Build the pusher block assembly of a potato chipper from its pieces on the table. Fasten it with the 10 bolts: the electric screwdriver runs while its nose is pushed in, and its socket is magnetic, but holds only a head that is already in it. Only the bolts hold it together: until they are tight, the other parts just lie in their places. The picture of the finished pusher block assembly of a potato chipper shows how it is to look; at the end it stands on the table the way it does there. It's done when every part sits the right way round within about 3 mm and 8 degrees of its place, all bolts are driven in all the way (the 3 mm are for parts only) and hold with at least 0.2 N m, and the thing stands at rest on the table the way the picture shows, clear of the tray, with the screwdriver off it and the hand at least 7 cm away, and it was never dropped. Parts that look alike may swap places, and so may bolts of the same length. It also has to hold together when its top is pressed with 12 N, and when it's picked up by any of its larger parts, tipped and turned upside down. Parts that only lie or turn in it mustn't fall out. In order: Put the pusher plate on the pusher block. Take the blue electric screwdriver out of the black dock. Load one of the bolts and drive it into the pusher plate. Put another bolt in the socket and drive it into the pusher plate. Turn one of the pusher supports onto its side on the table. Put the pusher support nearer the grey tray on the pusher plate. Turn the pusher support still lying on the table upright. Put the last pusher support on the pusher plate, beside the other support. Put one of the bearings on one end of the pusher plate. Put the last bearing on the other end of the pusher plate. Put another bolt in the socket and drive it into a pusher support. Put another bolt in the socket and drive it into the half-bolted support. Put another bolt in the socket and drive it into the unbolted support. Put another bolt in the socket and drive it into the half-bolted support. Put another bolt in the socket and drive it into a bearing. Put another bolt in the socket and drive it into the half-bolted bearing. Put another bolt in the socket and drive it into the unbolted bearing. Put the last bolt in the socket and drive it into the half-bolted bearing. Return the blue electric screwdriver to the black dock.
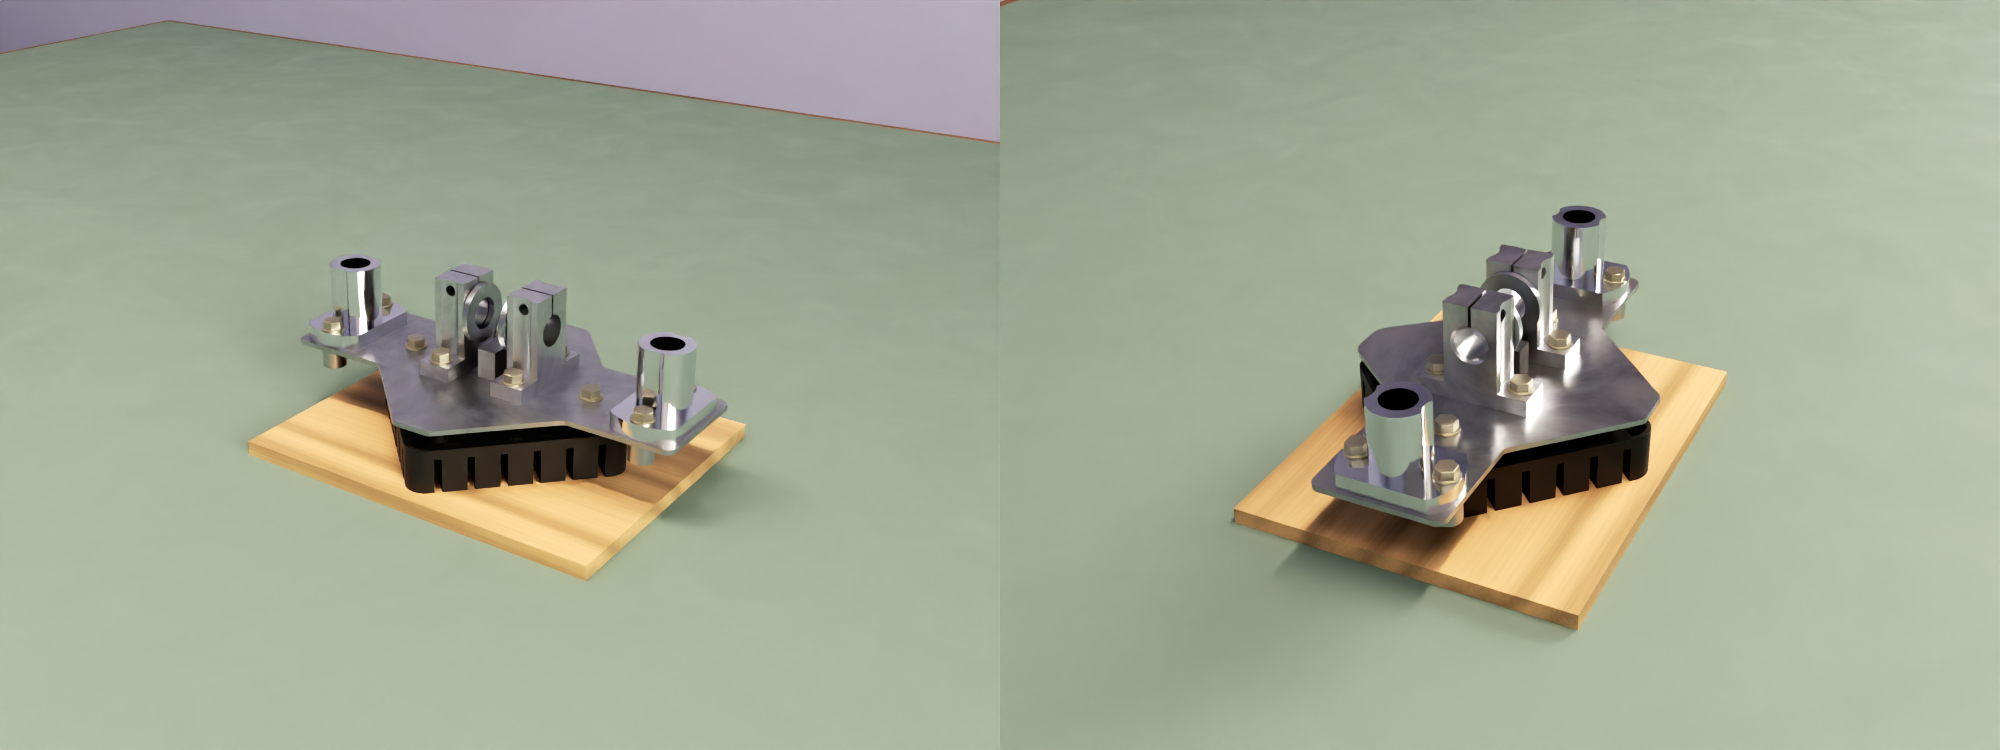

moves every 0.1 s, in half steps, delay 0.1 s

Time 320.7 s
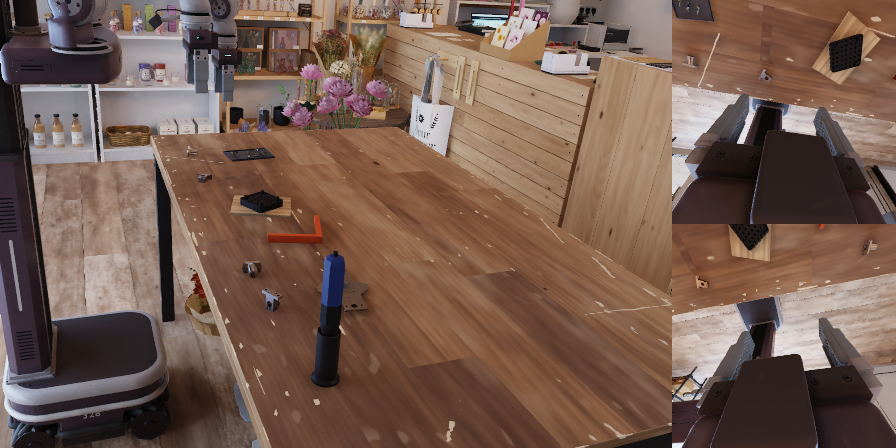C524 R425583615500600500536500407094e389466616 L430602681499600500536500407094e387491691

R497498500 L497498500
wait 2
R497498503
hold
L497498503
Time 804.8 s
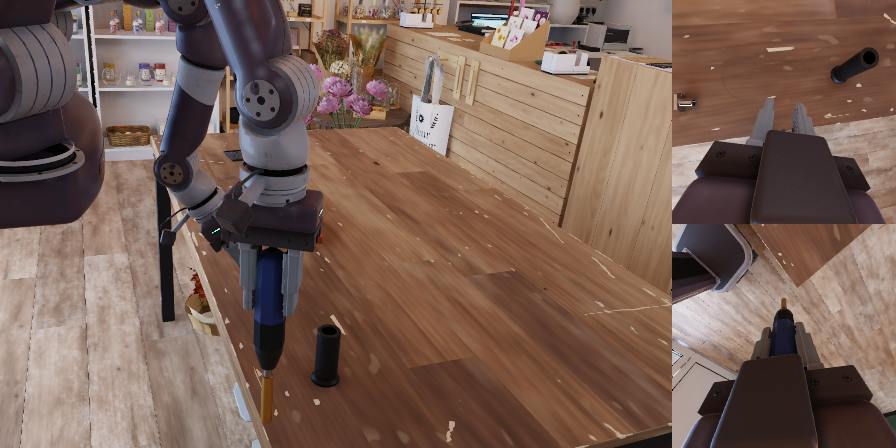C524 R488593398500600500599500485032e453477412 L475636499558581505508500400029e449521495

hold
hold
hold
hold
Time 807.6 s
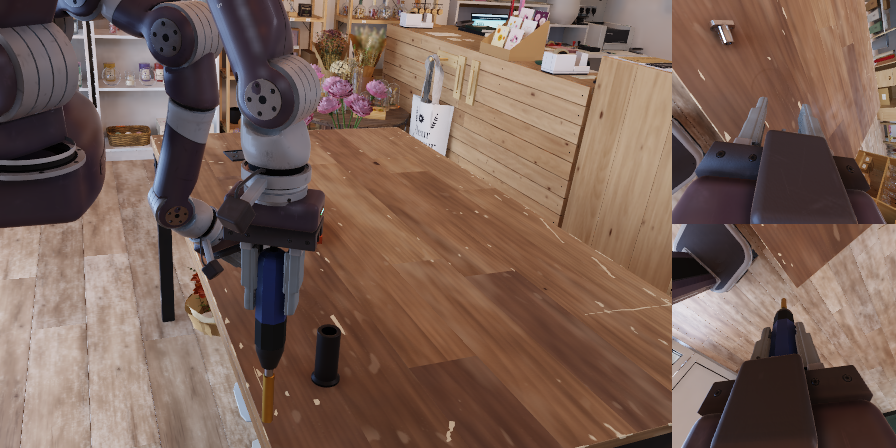C524 R488593398500600500599500485032e453477412 L475641517559562551579441482046e447536484

L494506534479438453500
L493504533477438452500
L494504528479440450500
L496504527480442449500
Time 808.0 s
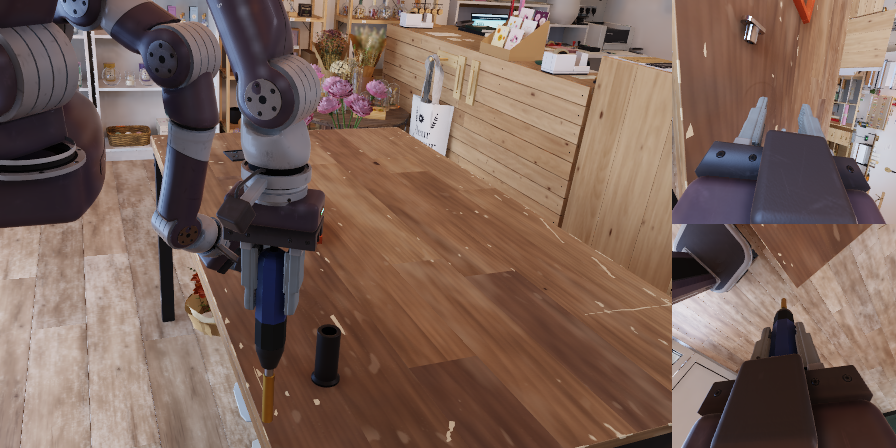C524 R488593398500600500599500485032e453477412 L474642523552552568551418525046e446543483

L493506527482444448500
L493506530483444446500
L494506528483444446500
L493506527485446445500
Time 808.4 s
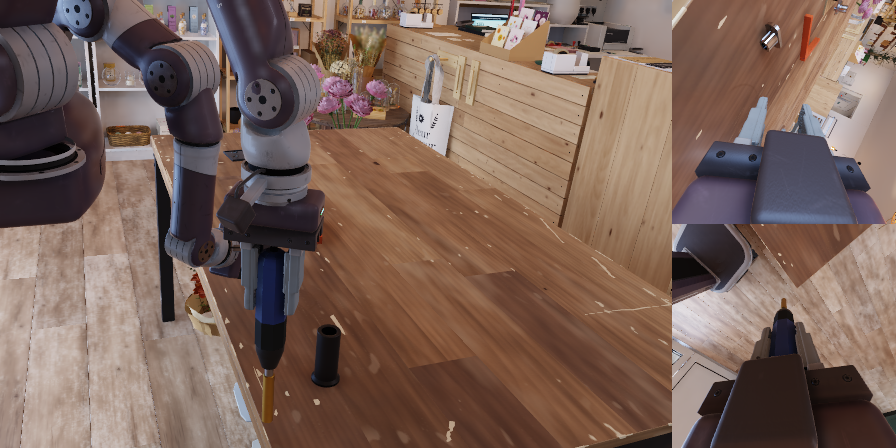C524 R488593398500600500599500485032e453477412 L473644529539544581501412547046e446550484

L491506525485446445500
L490508524485446445500
L489506523487444445500
L489506523490444445500
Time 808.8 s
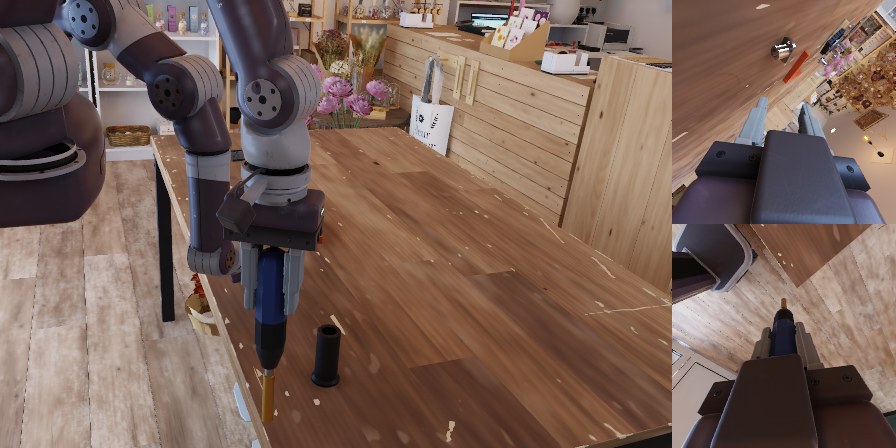C524 R488593398500600500599500485032e453477412 L472646534521540589447428545046e446555487

L489506523490444445500
L490506521490446445500
L491508520493444445500
L491508520494444446500
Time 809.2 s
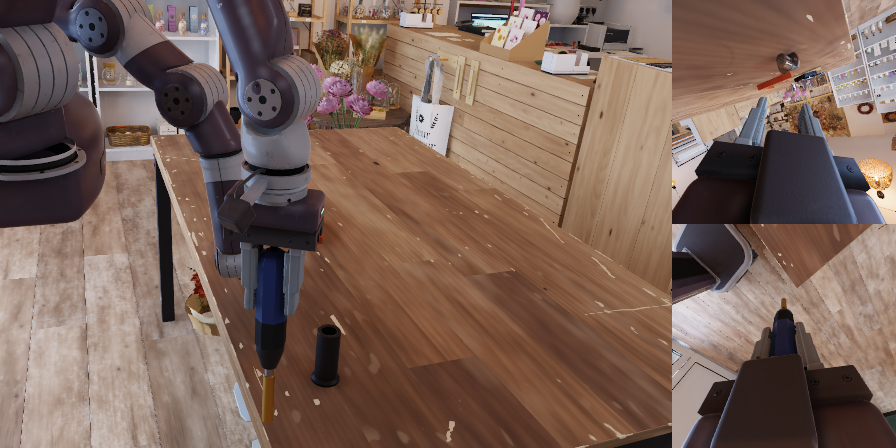C524 R488593398500600500599500485032e453477412 L470648538499541591410460517046e448559492

L490508518494444449500
L491514517494450455500
L494522514497458463500
L497528508500470475500
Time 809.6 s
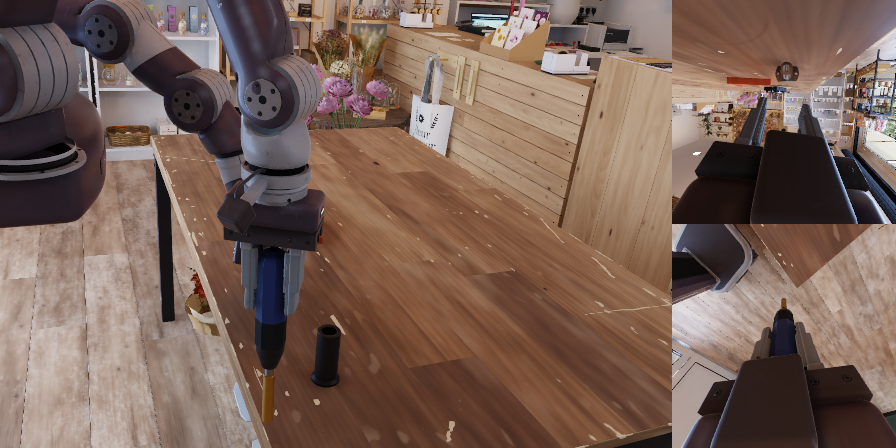C524 R488593398500600500599500485032e453477412 L469651542481547586402493482046e449563498

L496530504499482484500
L496526501
L496518501
L497510503
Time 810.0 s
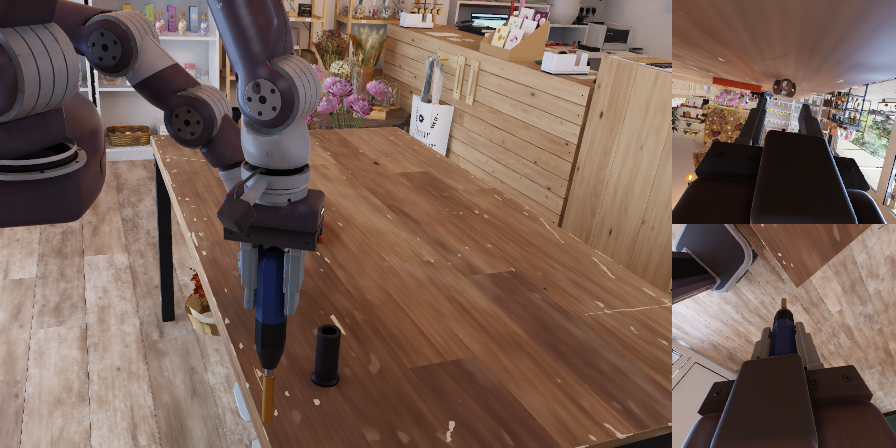C524 R488593398500600500599500485032e453477412 L469657542477549584403499474046e448569500

hold
hold
hold
L497498500
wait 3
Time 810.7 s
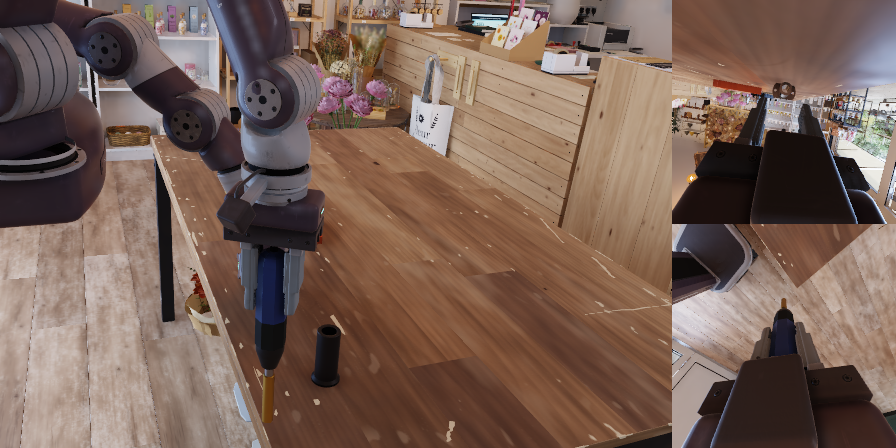C524 R488593398500600500599500485032e453477412 L469657542477549584403499474046e448570500

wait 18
L497500503500500500487
L497502506
L496506510
L496512516501500499500
L493516521
